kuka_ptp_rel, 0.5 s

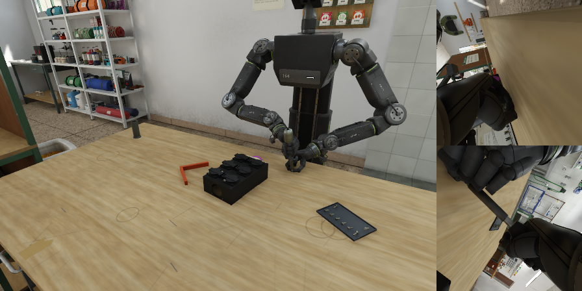R joints 35 20 -75 101 -5 -31 -32, 488 108 109, 91 17 -38, -22 97 -8, 0, tips 31 55 85, 16 28 62, 5 26 63, -7 23 60, -18 23 59. L joints -8 38 -40 110 6 -13 -51, 408 103 4, 85 2 -53, -2 100 0, 0, tips 15 -34 90, 16 -45 91, 6 -38 53, -9 -36 47, -18 -35 43. Torso joints 752. Base. Camera 1338 426 577, -72 -55 -42, -59 81 -5

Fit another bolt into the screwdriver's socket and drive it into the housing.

R: PTP_REL {A1 -0.27, A2 -0.10, A3 0.05, A4 -0.63, A5 -0.31, A6 0.58, A7 0.06}
